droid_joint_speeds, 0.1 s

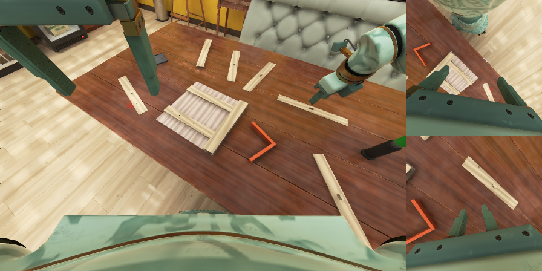R joints 100 71 -89 109 -138 101 -13, 526 -405 156, 25 -16 -96, 33 -91 24, 34. L joints 135 37 -76 122 -94 127 -132, 324 127 378, 1 0 -100, 0 100 0, 110. Torso joints 242. Base. Head 0 60. Camera 174 0 499, 50 0 -87, 0 -100 0

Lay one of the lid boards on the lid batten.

[-0.51, -0.06, 0.21, -0.65, -0.02, -0.66, 1.30, 0.69, 0.00, 0.00, 0.00, 0.00, 0.00, 0.00, 0.00, 0.00, 0.000, 0.000, 0.000, 0.00, 0.00, 0.00]
